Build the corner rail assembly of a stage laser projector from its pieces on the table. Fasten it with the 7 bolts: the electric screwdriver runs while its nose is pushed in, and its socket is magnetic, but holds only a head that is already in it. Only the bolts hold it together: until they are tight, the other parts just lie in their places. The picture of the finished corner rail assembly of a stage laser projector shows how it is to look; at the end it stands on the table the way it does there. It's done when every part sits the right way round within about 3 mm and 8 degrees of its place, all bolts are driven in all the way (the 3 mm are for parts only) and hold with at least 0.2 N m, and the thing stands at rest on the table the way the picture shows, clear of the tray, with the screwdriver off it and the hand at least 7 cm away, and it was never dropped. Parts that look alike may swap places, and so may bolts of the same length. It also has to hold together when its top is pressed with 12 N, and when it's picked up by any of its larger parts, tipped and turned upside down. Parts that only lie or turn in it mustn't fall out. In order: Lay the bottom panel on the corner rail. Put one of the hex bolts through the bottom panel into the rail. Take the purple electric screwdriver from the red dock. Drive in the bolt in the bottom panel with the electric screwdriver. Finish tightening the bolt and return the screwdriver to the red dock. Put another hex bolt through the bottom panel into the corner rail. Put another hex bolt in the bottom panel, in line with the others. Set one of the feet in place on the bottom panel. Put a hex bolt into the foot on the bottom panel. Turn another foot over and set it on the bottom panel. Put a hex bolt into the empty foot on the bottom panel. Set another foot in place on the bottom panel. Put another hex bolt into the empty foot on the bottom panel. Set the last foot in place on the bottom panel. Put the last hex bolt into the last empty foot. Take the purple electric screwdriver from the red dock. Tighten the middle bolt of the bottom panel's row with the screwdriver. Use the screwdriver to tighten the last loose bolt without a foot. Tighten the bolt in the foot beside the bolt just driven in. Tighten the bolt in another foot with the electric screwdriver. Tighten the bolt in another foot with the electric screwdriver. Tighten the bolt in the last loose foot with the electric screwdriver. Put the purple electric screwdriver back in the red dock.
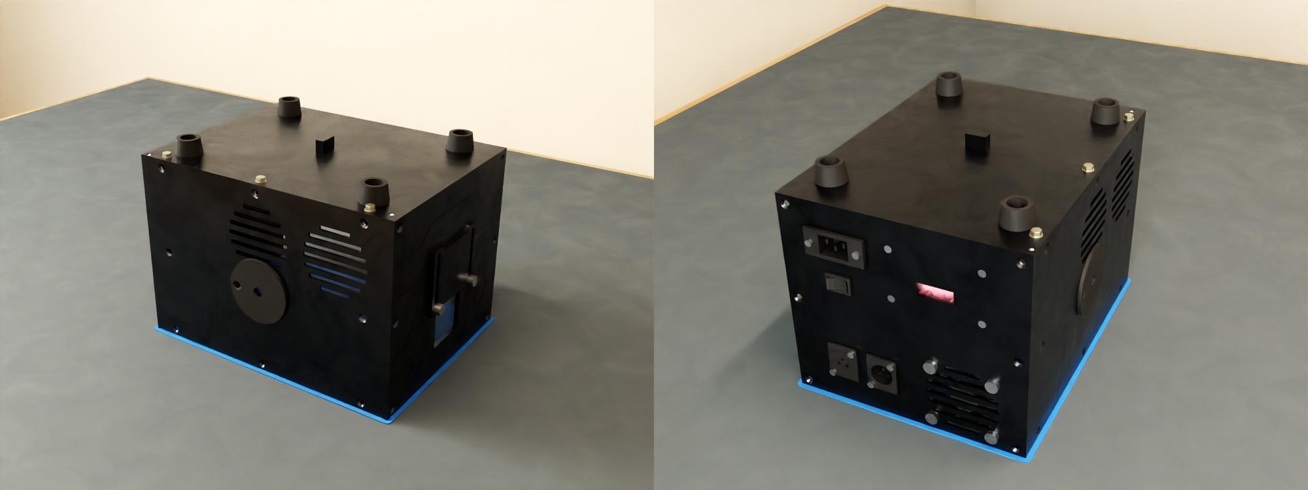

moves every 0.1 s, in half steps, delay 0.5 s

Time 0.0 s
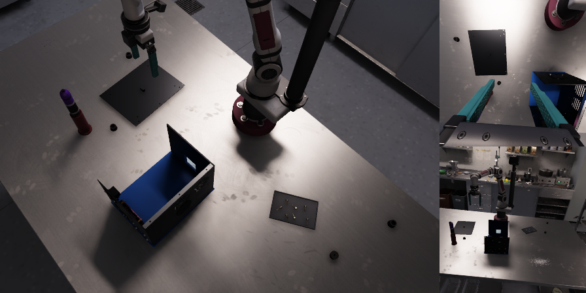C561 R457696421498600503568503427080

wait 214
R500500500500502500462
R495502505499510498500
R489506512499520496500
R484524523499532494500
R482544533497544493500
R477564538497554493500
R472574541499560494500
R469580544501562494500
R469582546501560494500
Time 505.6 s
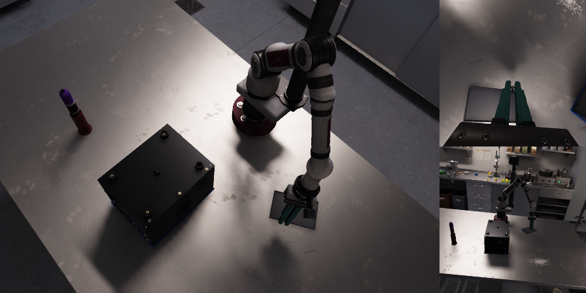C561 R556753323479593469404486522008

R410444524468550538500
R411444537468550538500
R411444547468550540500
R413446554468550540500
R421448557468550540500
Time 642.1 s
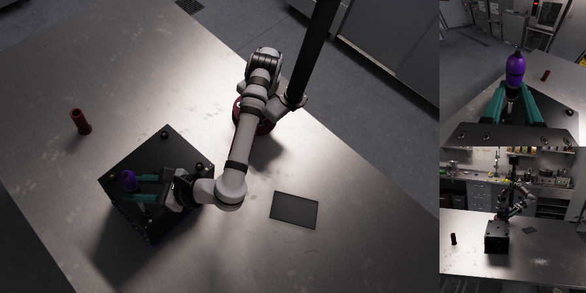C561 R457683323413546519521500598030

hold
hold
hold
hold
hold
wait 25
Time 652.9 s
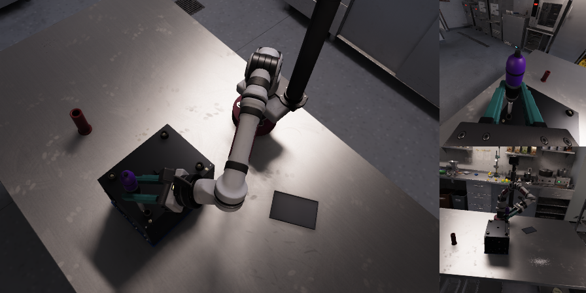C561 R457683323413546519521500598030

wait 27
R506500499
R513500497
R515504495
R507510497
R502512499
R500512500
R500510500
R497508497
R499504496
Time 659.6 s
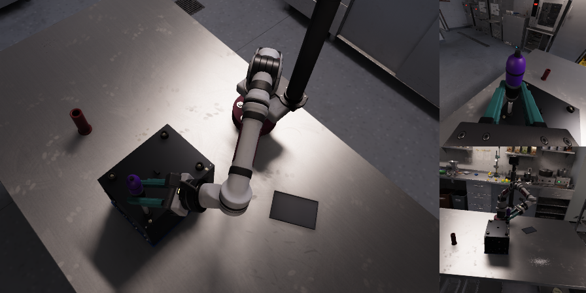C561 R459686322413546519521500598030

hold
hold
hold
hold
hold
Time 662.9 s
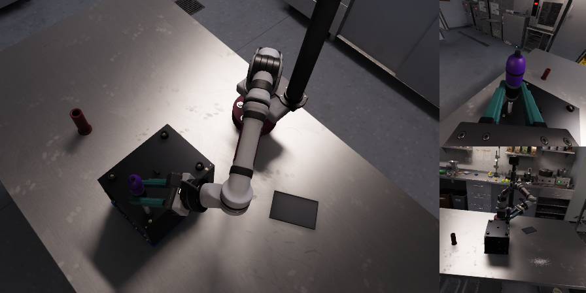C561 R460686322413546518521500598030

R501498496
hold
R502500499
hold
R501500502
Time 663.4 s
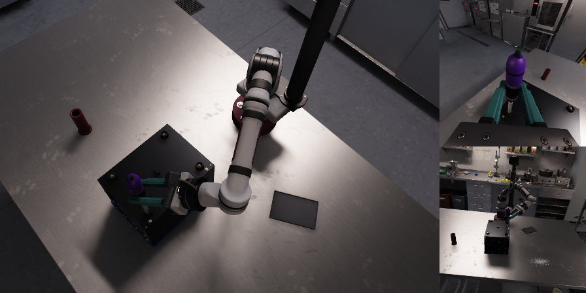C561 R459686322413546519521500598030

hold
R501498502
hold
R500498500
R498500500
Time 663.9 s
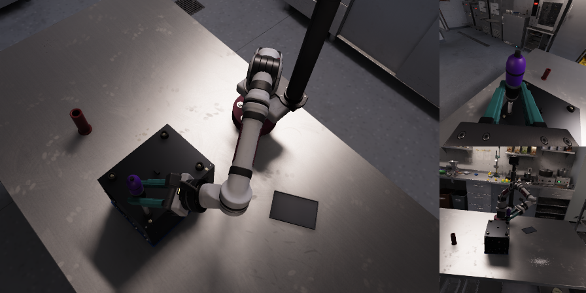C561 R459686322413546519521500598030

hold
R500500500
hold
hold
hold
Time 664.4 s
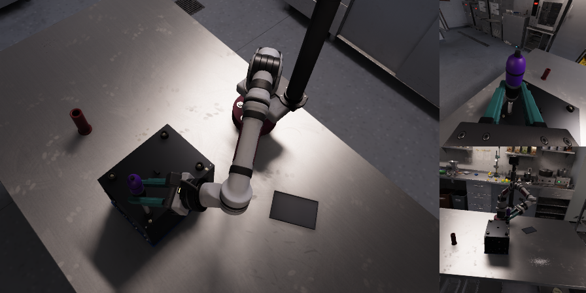C561 R459686322413546519521500598030

hold
hold
R500500500
hold
hold
R502500500
R502502500
R502504499
R502506499
R502506500
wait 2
R500502500
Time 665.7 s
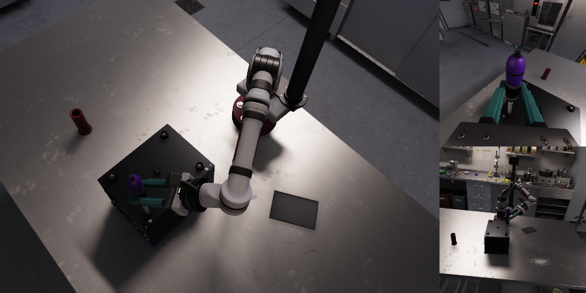C561 R459687322413546518521500598030

hold
hold
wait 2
R496502499
R495502497
R501502496
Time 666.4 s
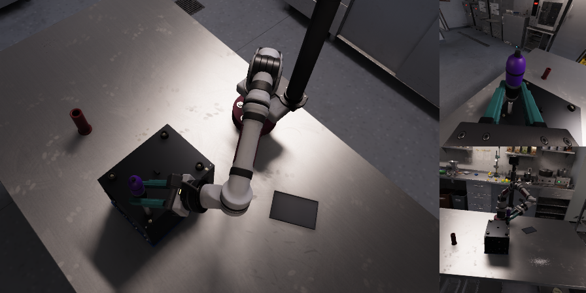C561 R460688322413546518521500598030

R507500497
R505502503
R503502507
R499502506
R495502503
R494502499
R497502495
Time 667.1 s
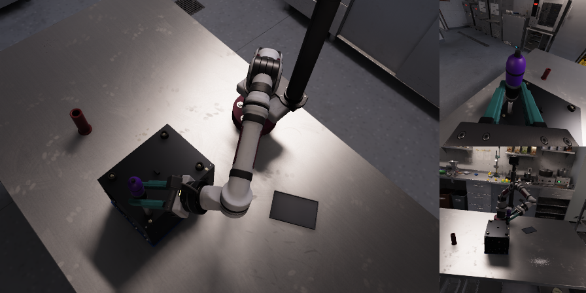C561 R460688322413545519521500598030

R501500496
R505500497
R504500501
R501500504
R499500504
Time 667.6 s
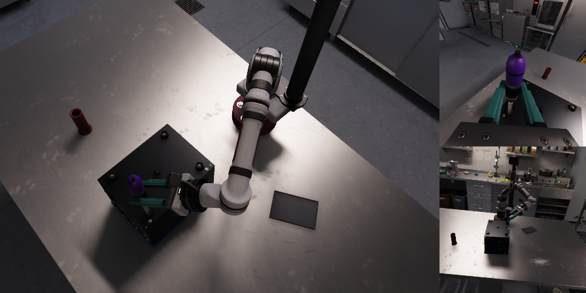C561 R459688322413546518521500598030

R498500501
R499500498
hold
hold
R502502500
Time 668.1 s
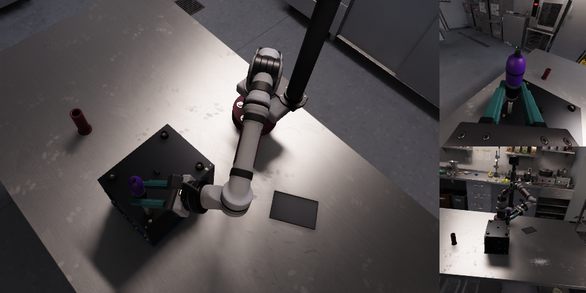C561 R460688322413546518521501598030

hold
R500504500
R500506500
hold
R502506500
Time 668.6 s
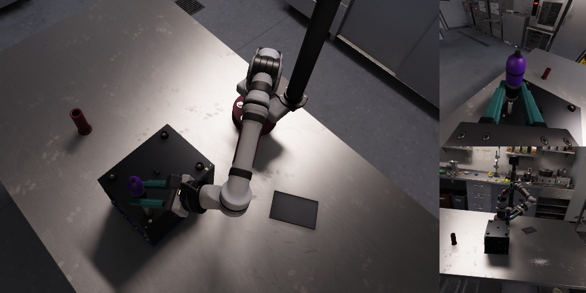C561 R459688322413546519521500598030

hold
R500506500
hold
hold
hold
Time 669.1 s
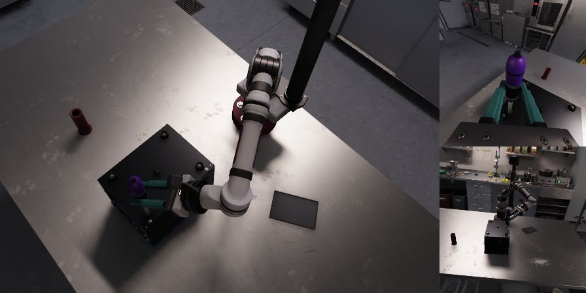C561 R460689322413545518521500598030

R500502500
R500500500
R500498500
hold
hold
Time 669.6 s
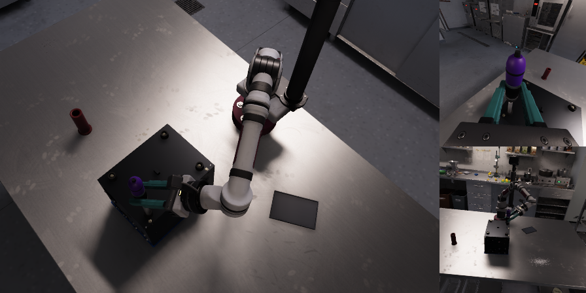C561 R460689322413545519521500598030

R500498500
hold
hold
hold
hold
R500502500
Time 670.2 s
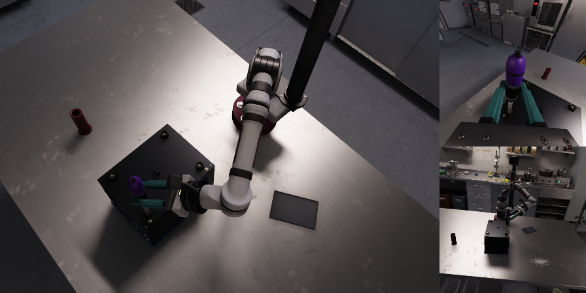C561 R460688322413546519521500598030

R500504500
R500508500
R500510500
hold
hold
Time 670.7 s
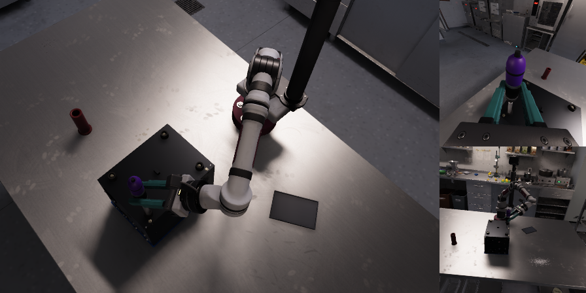C561 R460688322413546519521500598030

R498506500
hold
R500508500
hold
hold
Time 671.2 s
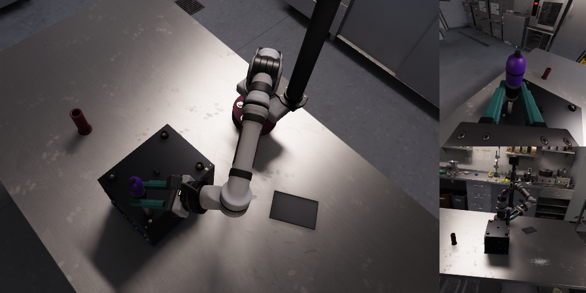C561 R460689322413546518521500598030

R500506500
hold
hold
hold
R500506500
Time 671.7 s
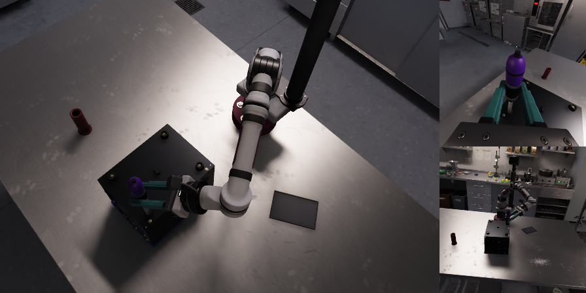C561 R460689322413546519521500598030

hold
hold
R500506500
hold
R500506500
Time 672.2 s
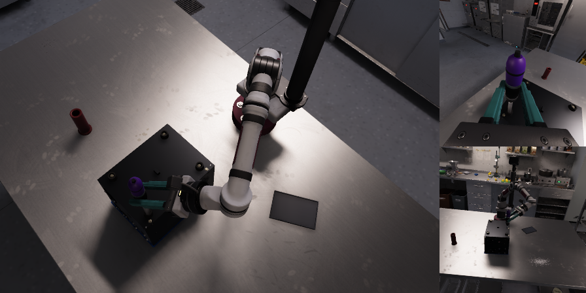C561 R460689322413546519521500598030

hold
R500506500
R500508500
hold
hold
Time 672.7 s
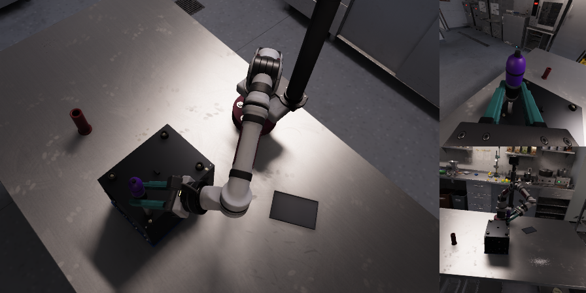C561 R460690322413546519521500598030

hold
hold
hold
hold
R500502502
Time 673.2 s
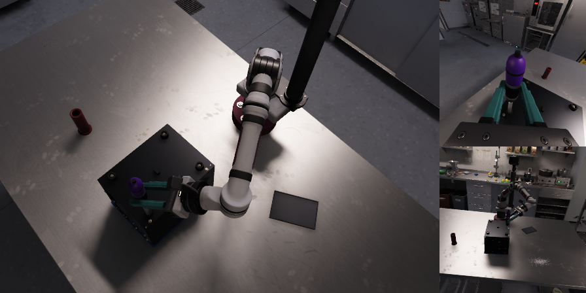C561 R460690322413546518520500598030

R500498502
hold
hold
hold
hold
hold
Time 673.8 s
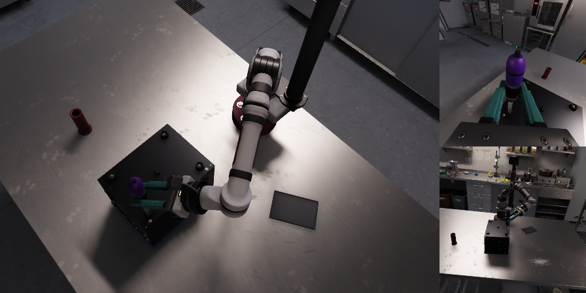C561 R460690322413546518521500598030

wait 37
R500498500
R498484500
R501470504
R519464523
R537468542
R551476555
R557482563
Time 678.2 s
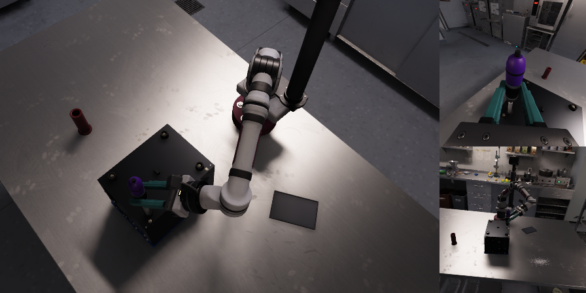C561 R459689322413546518521500598030

R564486569
R565490571
R567496573
R565500573
R560504570
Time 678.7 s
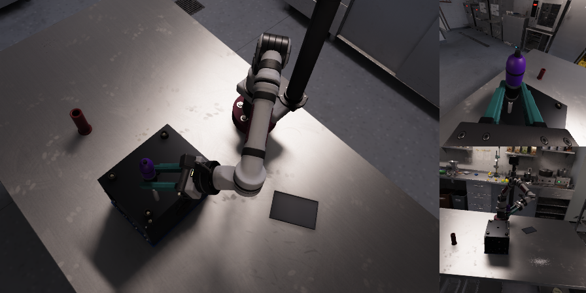C561 R469682333413546517520500598030

R552508559
R535512541
R519514525
R507510512
hold
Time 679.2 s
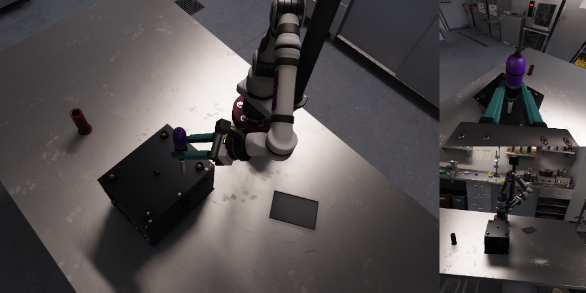C561 R485681351413546517520501598030

hold
R500498500
hold
hold
hold
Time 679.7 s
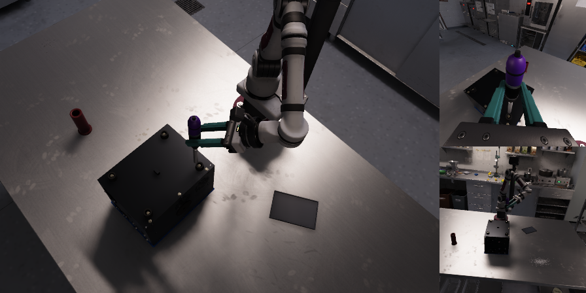C561 R490683357413546518521500598030

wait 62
R500500500
R497508495501500494500
R494514492503500488500
R494516492503500486500
R496514493505500489500
R499510496
R500506498500500498500
R500504500
R500504500
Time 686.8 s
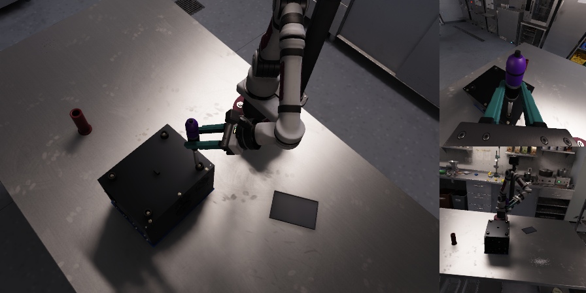C561 R489686356416551519521497598030

R500504498
R500506498
R500508498
R502508500
R502508500
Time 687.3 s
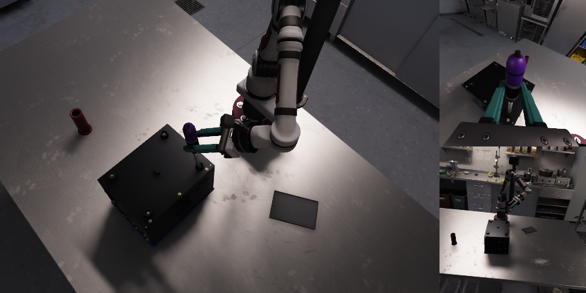C561 R489688356418553520521495598030

hold
hold
hold
hold
hold
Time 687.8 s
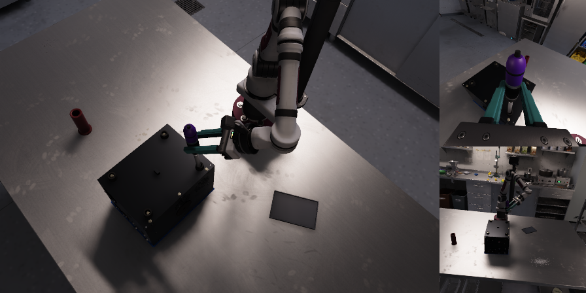C561 R489688355418553520521496598030

R500504502
hold
hold
hold
hold
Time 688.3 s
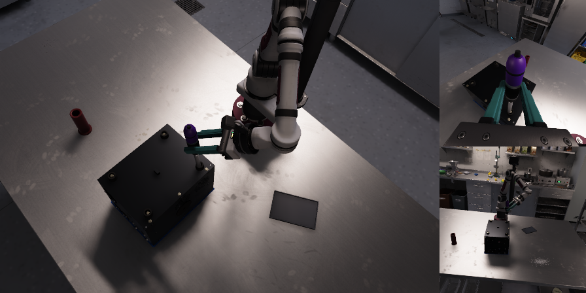C561 R489688355418553520521496598030

hold
hold
hold
hold
hold
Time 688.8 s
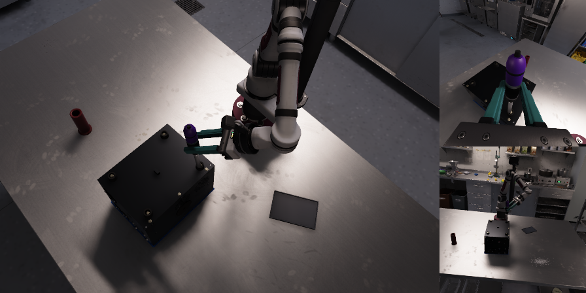C561 R489688355418553520521496598030

hold
hold
hold
hold
hold
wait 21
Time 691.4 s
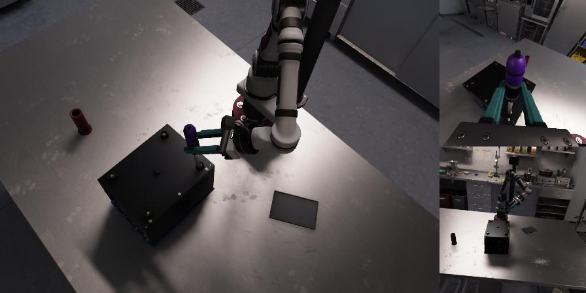C561 R489688355418553520521496598030

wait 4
R500502502
R501500502
R500498502
R500496502
R500486502
R502476500499500504500
R505474503497500512500
R506482510496500518500
R504490509496500516500
R503496505
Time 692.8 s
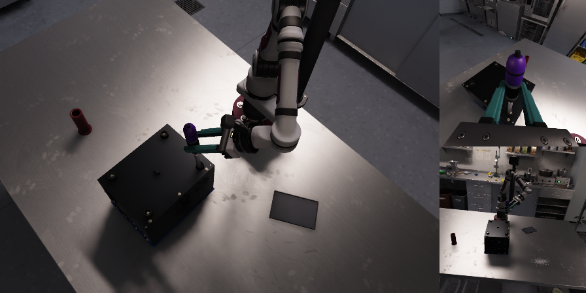C561 R489687356418554520521495598030

hold
hold
hold
hold
hold
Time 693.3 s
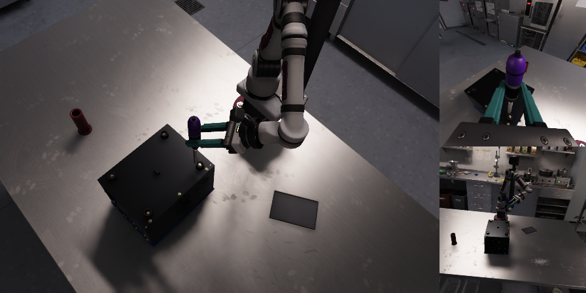C561 R490683357413545518521500598030

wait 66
R501504504496500499500
R505512512490500498500
R508516516487500495500
R508518516487500495500
R507514514489502495500
hold
hold
hold
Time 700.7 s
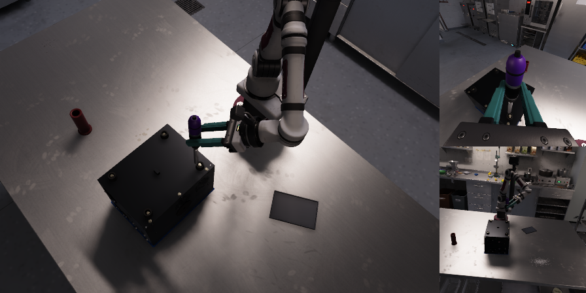C561 R490684358413547517521503598030

hold
hold
R500500500
R498500500
R498502500
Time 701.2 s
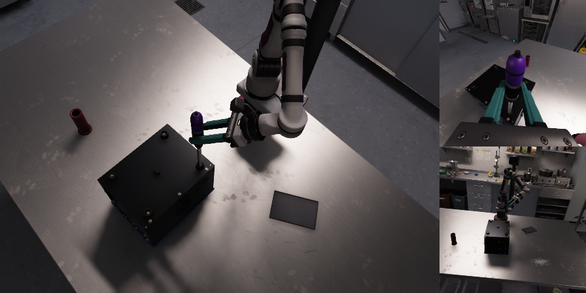C561 R492687361415551514522510597030

R498506500
R500508500
R500506500
R500506500
R500506500
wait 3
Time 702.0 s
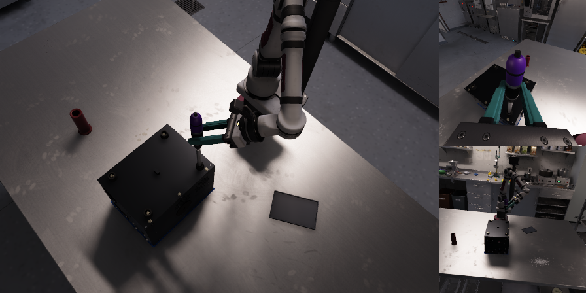C561 R491688361415550514521510597030

hold
hold
R500500500
hold
hold
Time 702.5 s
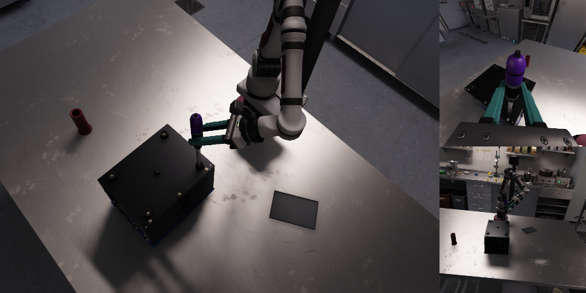C561 R491689361415550514521509597030

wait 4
R500500498
R504500493506498501500
R507500487507498504500
R505502487510500502500
R503502486510500500500
R503504486508500502500
R504504491508500502500
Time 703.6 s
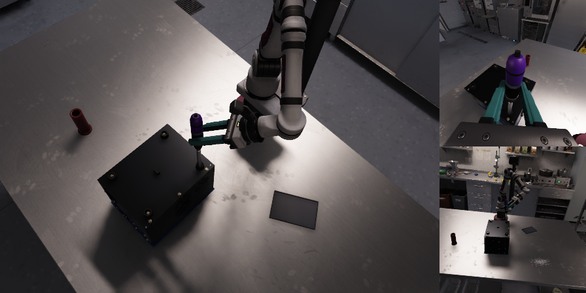C561 R492689360415550514521509597030

R501504494
R500506500
hold
hold
R500506500
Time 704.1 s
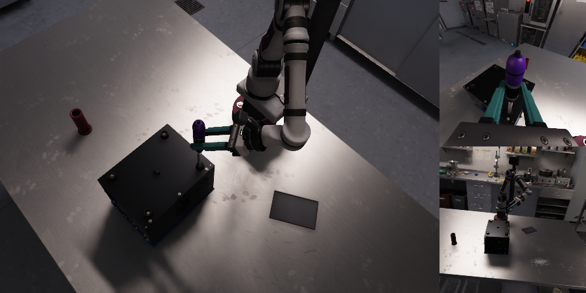C561 R493689357413546518521501598030

hold
hold
R500502502
R500500500
R500498500
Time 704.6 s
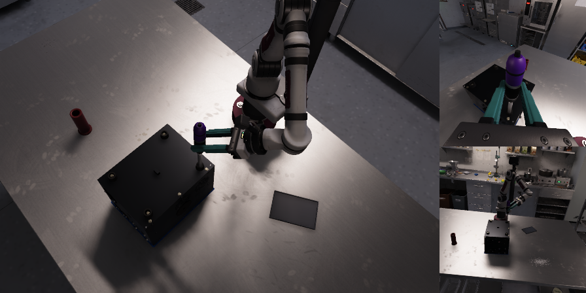C561 R493689357413545519521500598030

R500498500
R500498502
hold
hold
hold
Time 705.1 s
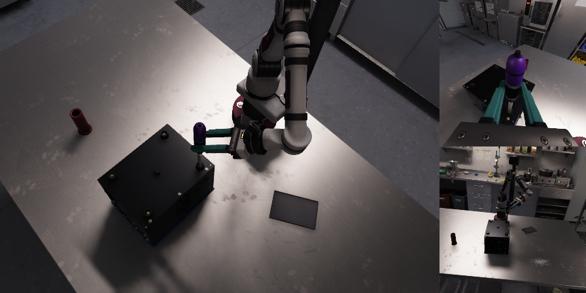C561 R493689357413545519521500598030

hold
hold
hold
R500500498
R500504498
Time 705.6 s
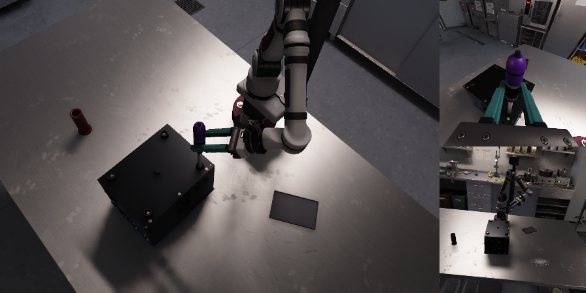C561 R493689357413546519521500598030

R500506500
R500508500
hold
R498506501
hold
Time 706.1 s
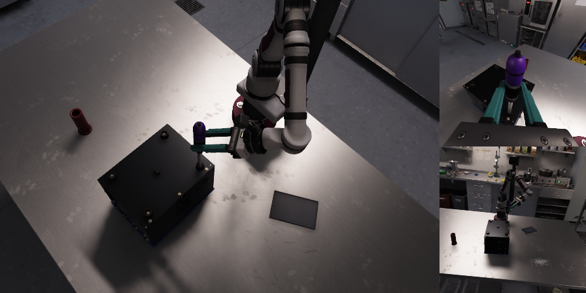C561 R493689357413546519521500598030

hold
hold
hold
hold
R500506500
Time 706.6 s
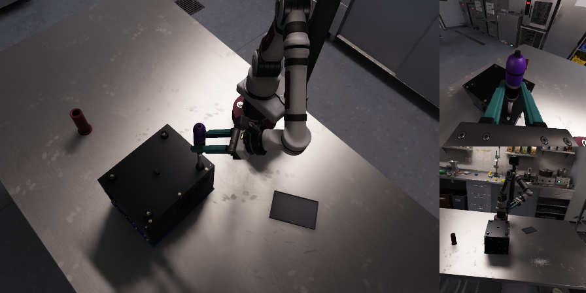C561 R493689357413546519521500598030

hold
hold
hold
hold
hold
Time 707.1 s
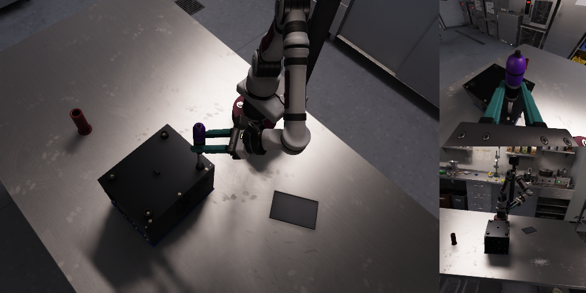C561 R493690357413546519521500598030

R498504500
R498506500
hold
hold
R498506500
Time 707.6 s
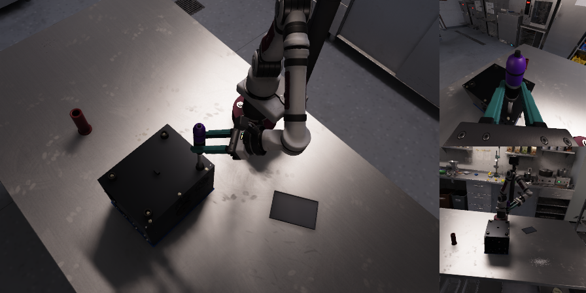C561 R493690357413546519521500598030

hold
R500506500
hold
hold
hold
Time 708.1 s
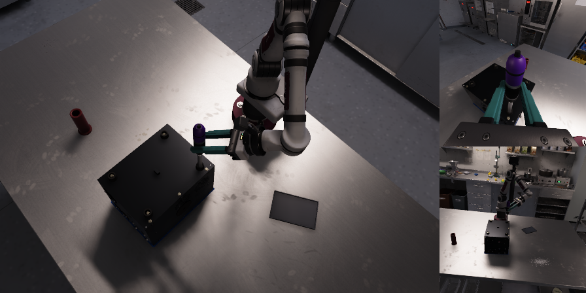C561 R493690357413546519521500598030

hold
R500498502
R500494502
hold
R500500500
